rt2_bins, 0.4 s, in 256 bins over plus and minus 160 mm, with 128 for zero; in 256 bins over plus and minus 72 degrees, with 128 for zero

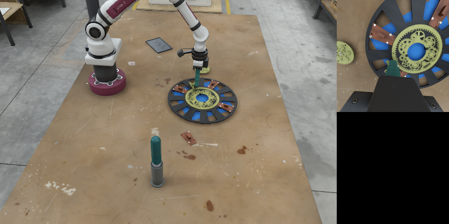R 418 9 795, 0 -1 -100, -11 -99 1, 0. Camera 385 -996 1563, -7 72 -69, 100 10 0

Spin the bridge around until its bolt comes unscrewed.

0 121 131 128 128 128 128 254
